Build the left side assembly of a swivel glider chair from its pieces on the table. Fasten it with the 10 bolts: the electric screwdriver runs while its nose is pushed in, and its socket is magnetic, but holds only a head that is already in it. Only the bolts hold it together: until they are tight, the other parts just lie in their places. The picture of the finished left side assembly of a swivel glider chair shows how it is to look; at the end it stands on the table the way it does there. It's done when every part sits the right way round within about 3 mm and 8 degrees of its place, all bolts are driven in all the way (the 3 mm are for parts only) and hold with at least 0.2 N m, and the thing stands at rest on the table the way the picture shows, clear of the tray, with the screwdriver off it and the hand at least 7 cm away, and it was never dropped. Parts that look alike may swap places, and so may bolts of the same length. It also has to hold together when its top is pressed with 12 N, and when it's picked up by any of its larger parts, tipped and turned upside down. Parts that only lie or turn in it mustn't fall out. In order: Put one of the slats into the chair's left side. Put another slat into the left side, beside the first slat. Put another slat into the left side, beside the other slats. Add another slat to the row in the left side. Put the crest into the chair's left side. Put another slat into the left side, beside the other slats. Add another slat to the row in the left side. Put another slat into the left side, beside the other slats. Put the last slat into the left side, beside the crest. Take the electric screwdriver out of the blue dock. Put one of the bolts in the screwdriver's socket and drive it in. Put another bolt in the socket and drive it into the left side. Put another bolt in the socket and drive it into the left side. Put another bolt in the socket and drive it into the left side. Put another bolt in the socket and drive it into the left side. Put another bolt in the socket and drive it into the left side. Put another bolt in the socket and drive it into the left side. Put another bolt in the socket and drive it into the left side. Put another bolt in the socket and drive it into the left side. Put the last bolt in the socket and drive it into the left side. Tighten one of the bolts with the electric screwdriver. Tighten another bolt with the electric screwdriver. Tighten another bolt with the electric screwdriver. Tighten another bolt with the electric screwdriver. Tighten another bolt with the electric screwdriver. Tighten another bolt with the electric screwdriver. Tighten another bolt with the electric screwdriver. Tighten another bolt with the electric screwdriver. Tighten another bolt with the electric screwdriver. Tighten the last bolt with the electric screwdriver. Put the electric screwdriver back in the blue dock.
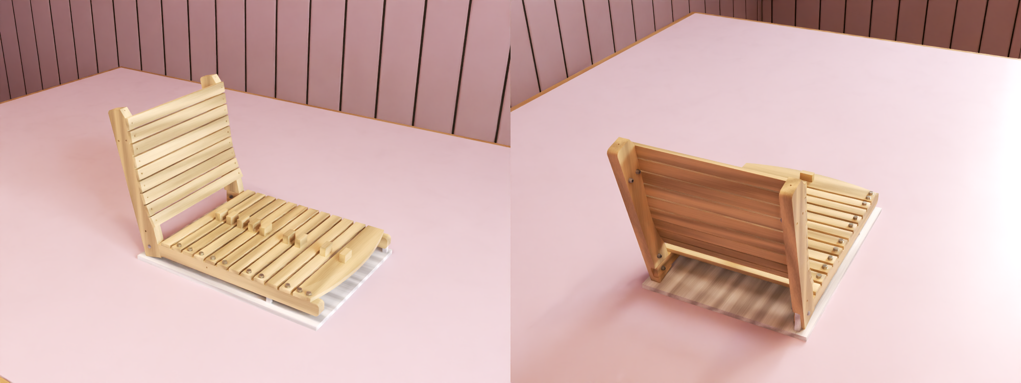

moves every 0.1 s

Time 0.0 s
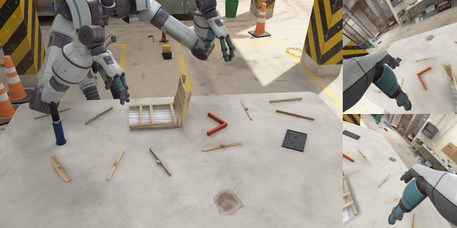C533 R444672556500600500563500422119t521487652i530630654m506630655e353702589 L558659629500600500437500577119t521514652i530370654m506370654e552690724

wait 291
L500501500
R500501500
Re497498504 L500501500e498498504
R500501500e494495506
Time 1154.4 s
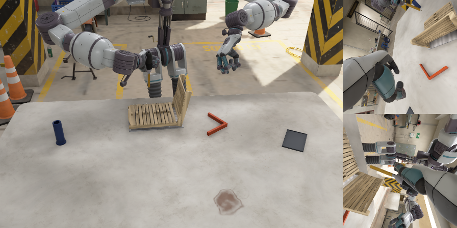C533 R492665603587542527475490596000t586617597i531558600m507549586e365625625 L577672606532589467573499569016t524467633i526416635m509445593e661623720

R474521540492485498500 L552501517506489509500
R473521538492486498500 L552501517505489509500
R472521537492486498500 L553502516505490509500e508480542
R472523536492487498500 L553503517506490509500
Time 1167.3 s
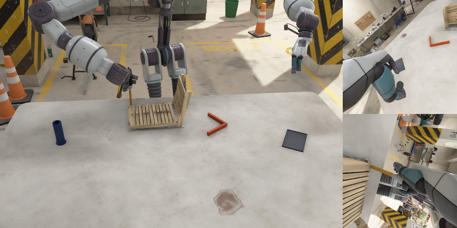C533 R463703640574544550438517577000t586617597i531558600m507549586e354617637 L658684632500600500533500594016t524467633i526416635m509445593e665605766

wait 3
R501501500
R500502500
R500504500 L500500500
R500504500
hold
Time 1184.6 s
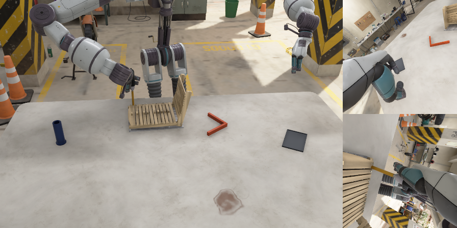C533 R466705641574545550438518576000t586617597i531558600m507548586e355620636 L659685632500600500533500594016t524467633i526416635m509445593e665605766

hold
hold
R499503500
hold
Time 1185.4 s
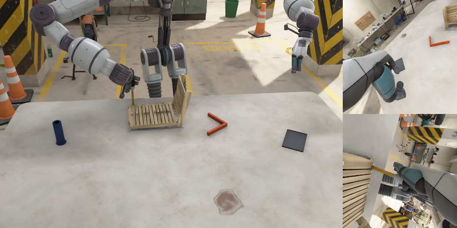C533 R466705641574545550438519576000t586617597i531558600m507548586e355620636 L659685632500600500533500594016t524467633i526416635m509445593e665605766

hold
hold
hold
hold
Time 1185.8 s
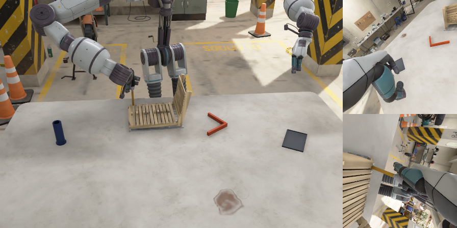C533 R466705641574545550437518576000t586617598i531558600m506549586e355620636 L659685632500600500533500594016t524467633i526416635m509445593e665605766

hold
hold
hold
hold
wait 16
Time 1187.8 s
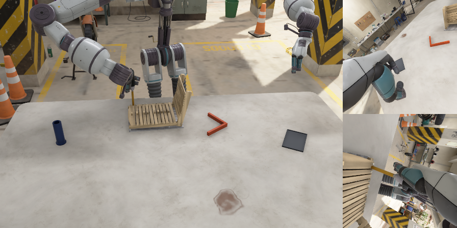C533 R466705641574545550438519576000t586617598i531558600m506549586e355620636 L659684632500600500533500594016t524467633i526416635m509445593e665605766

hold
R499501499
R499498499
R498496498501500497500
R493496497503500493500
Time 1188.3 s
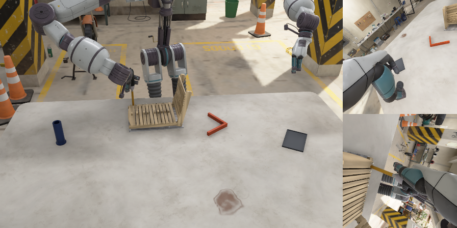C533 R465704641575543550438520576000t586617598i531558600m507549586e354619636 L659685632500600500533500594016t524467633i526416635m509445593e665605766

R488496495505500490500
R485496494506500487500
R483496493506500485500
R482497493506501485500
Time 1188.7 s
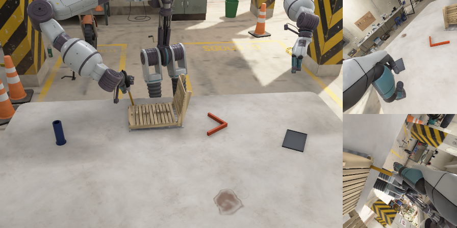C533 R460701639581526553442524577000t586617598i531558600m507549586e353616638 L659684632500600500533500594016t524467633i526416635m509445593e665605766

R482498493506501485500
R482499492506500484500
R484499492505500487500
R491497495503500493500
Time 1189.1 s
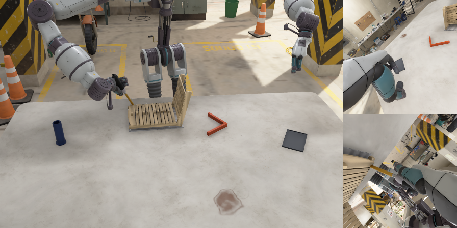C533 R452700635584502553448530580000t586617597i531558600m507549586e352616639 L658684632500600500533500594016t524467633i526416635m509445593e665605766

R497493498
R498489500
R499488500499500502500
R502491501498500505500
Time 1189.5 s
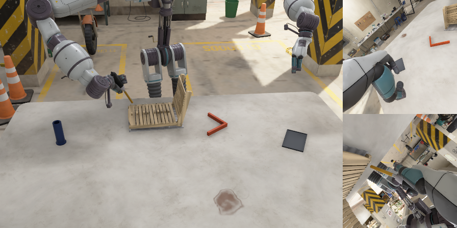C533 R452695635584503554448529580000t586617597i531558600m507549586e351613639 L659684632500600500533500594016t524467633i526416635m509445593e665605766

R506495503497500509500
R512498506495500513500
R516499508493500516500
R518500508493500517500
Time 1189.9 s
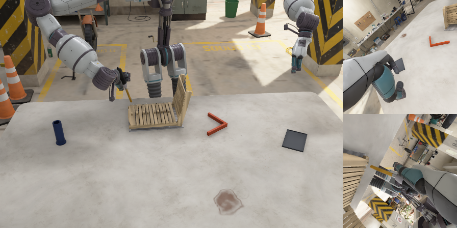C533 R456695637583520553444526578000t586617597i531558600m507549586e351610639 L658684632500600500533500594016t524467633i526416635m509445593e665605766

R517501508493500517500
R516503507493500516500
R512506506494500513500
R506510504497500507500
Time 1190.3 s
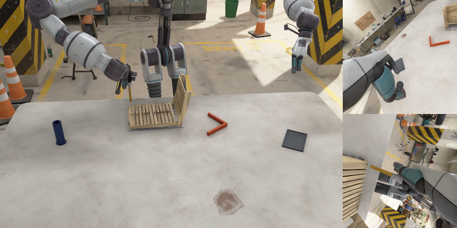C533 R462698640575543550439520576000t586617597i531558600m507549586e352613637 L659684632500600500533500594016t524467633i526416635m509445593e665605766

R500511501
R499507500
R499503500
R500502500
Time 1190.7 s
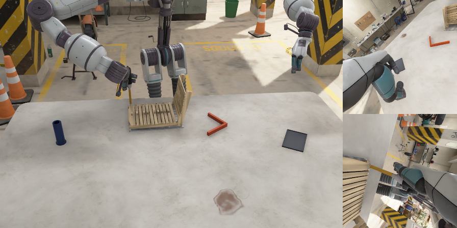C533 R462701640575544550438519576000t586617597i531558600m507549586e353615637 L658684632500600500533500594016t524467633i526416635m509445593e665605766

R501502500
hold
R500500500
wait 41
R500501500
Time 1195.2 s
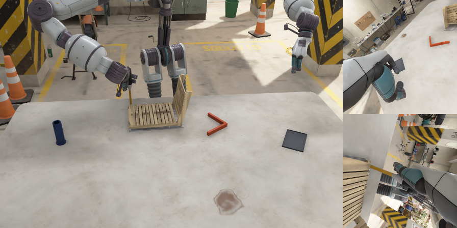C533 R463702640575544550438519576000t586617597i531558600m507549586e353616637 L659684632500600500533500594016t524467633i526416635m509445593e665605766

R500503501
R500503501
R500502500
R500502499
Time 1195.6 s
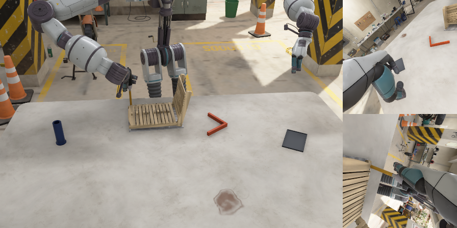C533 R463703640575544550438519576000t586617597i531558600m507549586e353617637 L659684632500600500533500594016t524467633i526416635m509445593e665605766

R500501500
R500500500
hold
hold
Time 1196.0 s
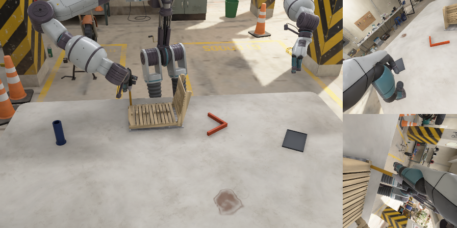C533 R463704640575544550438519576000t586617597i531558600m507549586e353617637 L659684632500600500533500594016t524467633i526416635m509445593e665605766

R501500500
hold
R500501501
R499502501
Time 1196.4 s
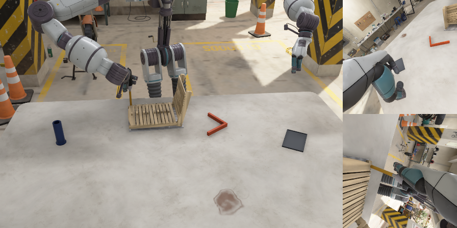C533 R463704640575544550438519576000t586617597i531558600m507549586e353617637 L659684632500600500533500594016t524467633i526416635m509445593e665605766

R499504501
R499505500
R499504500
R500504500
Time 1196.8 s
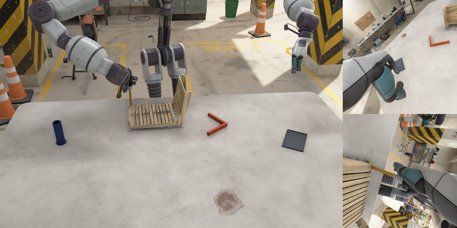C533 R463705640574545549438519576000t586617597i531558600m507548586e353617637 L659685632500600500533500594016t524467633i526416635m509445593e665605766

hold
hold
R499503499
hold
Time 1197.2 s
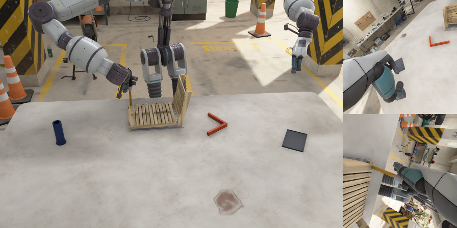C533 R463705640574545549438519576000t586617597i531558600m507548586e353618637 L659685632500600500533500594016t524467633i526416635m509445593e665605766

R499503500
hold
R500503500
hold
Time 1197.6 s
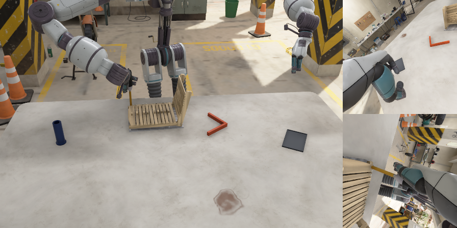C533 R463705641574545549438519576000t586617597i531558600m507548586e353618637 L659685632500600500533500594016t524467633i526416635m509445593e665605766

hold
hold
hold
hold
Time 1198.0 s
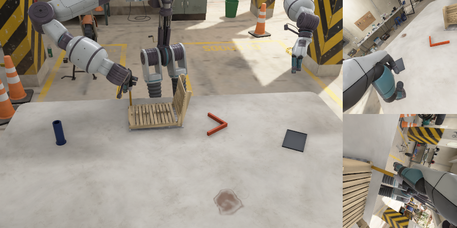C533 R463705641574545550438519576000t586616598i531558600m506549586e354618637 L659685632500600500533500594016t524467633i526416635m509445593e665605766

hold
hold
R499502499501500499500
hold
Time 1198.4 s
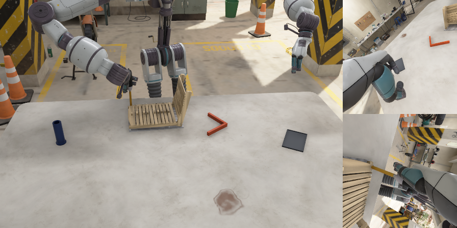C533 R463705640574546549438519576000t586617598i531558600m506549586e354618637 L659685632500600500533500594016t524467633i526416635m509445593e665605766

R500502500
hold
hold
hold
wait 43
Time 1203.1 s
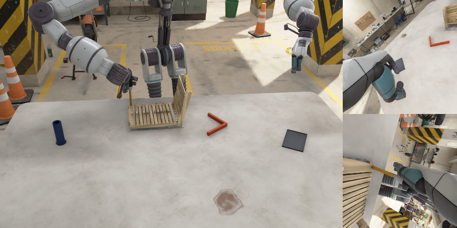C533 R463705640574546549438519576000t586617598i531558600m506549586e354618637 L659684632500600500533500594016t524467633i526416635m509445593e665605766

hold
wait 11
R499499500
R501497501501500501500
R506500501500500505500
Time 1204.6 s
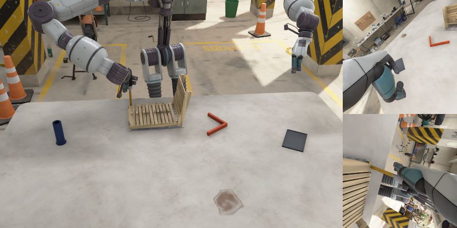C533 R463705641574546549437518576000t586617598i531558600m507549586e354618637 L659684632500600500533500594016t524467633i526416635m509445593e665605766

R511503501499500509500e509514493
R514505501498500513500
R517506502498500516500
R517507502498500517500
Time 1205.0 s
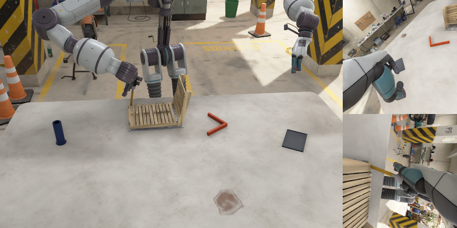C533 R468707641564559548435509576000t586617597i531558600m507549586e358626634 L658684632500600500533500594016t524467633i526416635m509445593e665605766

R517509502498500517500
R515511502498500517500
R512509502498500515500
R507503501498500509500
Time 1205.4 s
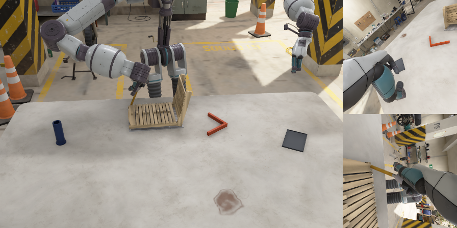C533 R474712642549573547435495576000t586617597i531558600m507549586e367638629 L659684632500600500533500594016t524467633i526416635m509445593e665605766

R503496500
R503491500
R503489500500500499500
R501488500500500496500
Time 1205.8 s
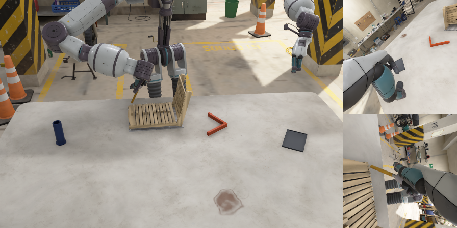C533 R475709642548575546435494576000t586617597i531558600m507549586e368638628 L658684632500600500533500594016t524467633i526416635m509445593e665605766

R497487499501500491500
R491485500501500486500
R485485500502500483500
R483487500502500482500
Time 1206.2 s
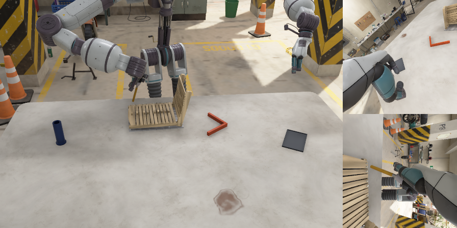C533 R473703642561563548435505576000t586617597i531558600m507549586e361629632 L659684632500600500533500594016t524467633i526416635m509445593e665605766

R484490499502500482500
R488492498501500484500
R494496497501500488500
R501503499
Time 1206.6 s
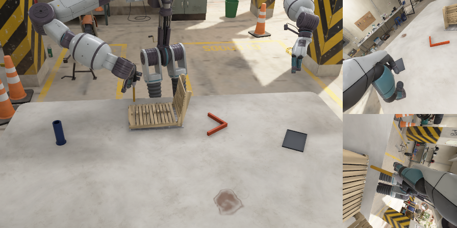C533 R468699641574546549438519576000t586617597i531558600m507549586e354619636 L658684632500600500533500594016t524467633i526416635m509445593e665605766

R505508500
R505506500
R502504499
R500503500
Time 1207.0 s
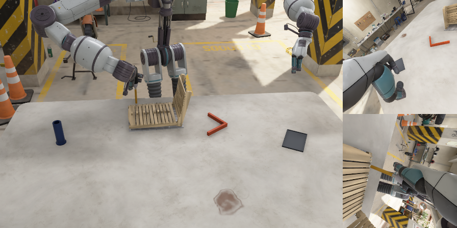C533 R470702641574545549438519576000t586617597i531558600m507549586e356622635 L659684632500600500533500594016t524467633i526416635m509445593e665605766

R499502500
hold
hold
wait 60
R500500501
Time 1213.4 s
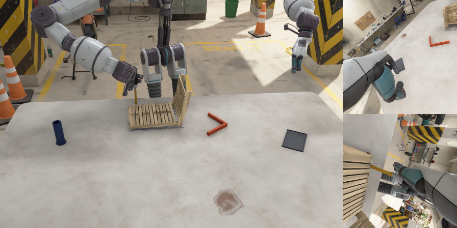C533 R470702641574545549438519576000t586617597i531558600m507549586e356622636 L659684632500600500533500594016t524467633i526416635m509445593e665605766

R501502502
R501504502
R501504501
R500502500
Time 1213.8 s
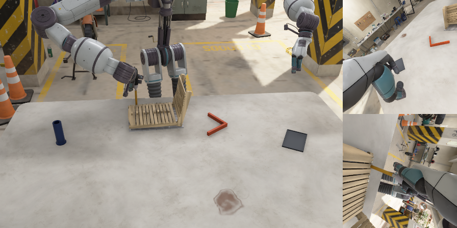C533 R470704642574545549438519576000t586617597i531558600m507549586e356623636 L659684632500600500533500594016t524467633i526416635m509445593e665605766

R500501501
R500501502
R500501501
hold
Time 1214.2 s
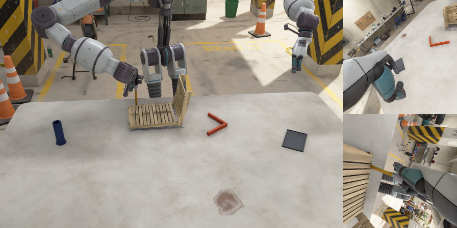C533 R470704642574546549438519576000t586617597i531558600m507549586e356623636 L659684632500600500533500594016t524467633i526416635m509445593e665605766

hold
R501501500
hold
R500501500
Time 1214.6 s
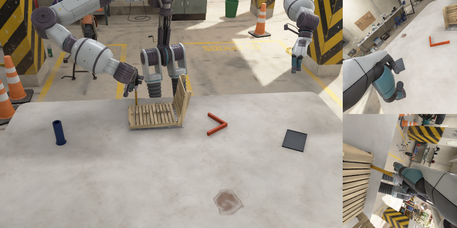C533 R470704642574546549438519576000t586617597i531558600m507549586e356624636 L658684632500600500533500594016t524467633i526416635m509445593e665605766

R500503500
R500504500
R500504500
R500503500
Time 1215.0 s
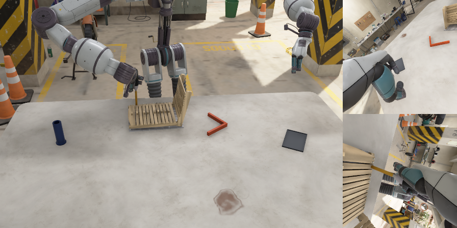C533 R470705642574546549438519576000t586617597i531558600m507549586e356624636 L659685632500600500533500594016t524467633i526416635m509445593e665605766

R500503500
hold
hold
hold
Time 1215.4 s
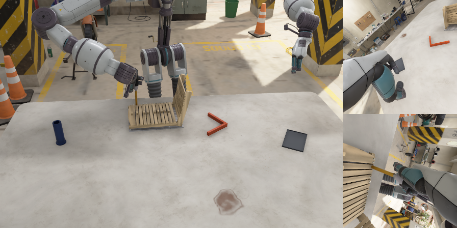C533 R470706642573547549437519576000t586617598i531558600m507549586e356624636 L659685632500600500533500594016t524467633i526416635m509445593e665605766

hold
hold
hold
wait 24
R500501500
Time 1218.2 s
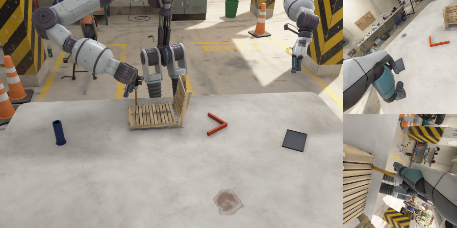C533 R470706642573547549437519576000t586617598i531558600m507549586e356624636 L659684632500600500533500594016t524467633i526416635m509445593e665605766

R500498500
R502498500501500501500
R507502500500500506500
R512505501499500511500
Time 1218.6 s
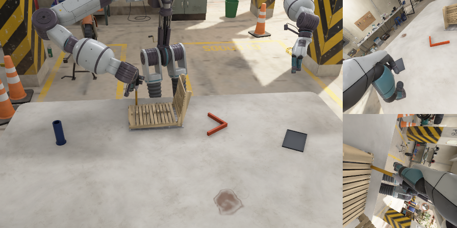C533 R471705642572548549437518576000t586617598i531558600m507549586e357626635 L659684632500600500533500594016t524467633i526416635m509445593e665605766

R515507502499500514500
R516509502499500515500e520524488
R516510502498500516500
R515511502498500516500
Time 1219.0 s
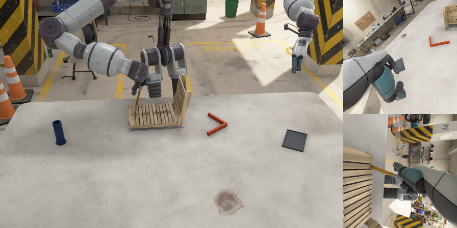C533 R478709643559565547435504575000t586617597i531558600m507549586e366636630 L659684632501600500533500594016t524467633i526416635m509445593e665605766

R515512502498500517500
R512508501498500513500
R507502501
R503495501
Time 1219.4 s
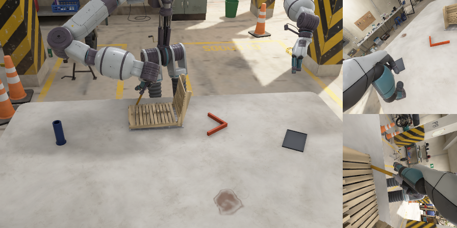C533 R482713643547576546435494575000t586617597i531558600m507549586e374644626 L659685632500600500533500594016t524467633i526416635m509445593e665605766

R502491501
R503488501500500499500
R503487501501500496500
R499487500501500492500
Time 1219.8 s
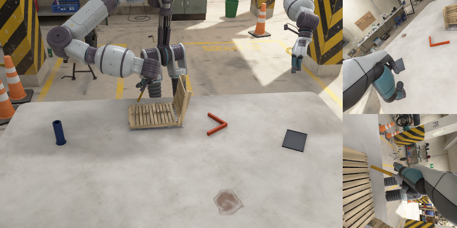C533 R483708644549574546435496575000t586617597i531558600m507549586e373643626 L659684632500600500533500594016t524467633i526416635m509445593e665605766

R493488499501500488500
R489488499502500485500
R486488499502500484500
R485489498502501484500
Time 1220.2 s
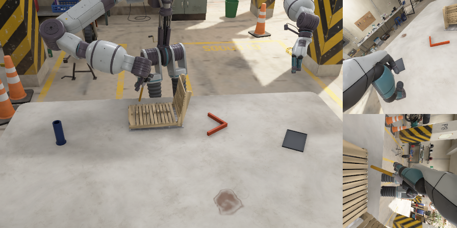C533 R480703643563561548435508575000t586617597i531558600m507549586e365634630 L658684632500600500533500594016t524467633i526416635m509445593e665605766

R486490497502501484500
R490493497502500486500
R497497499501500491500
R504501501500500495500
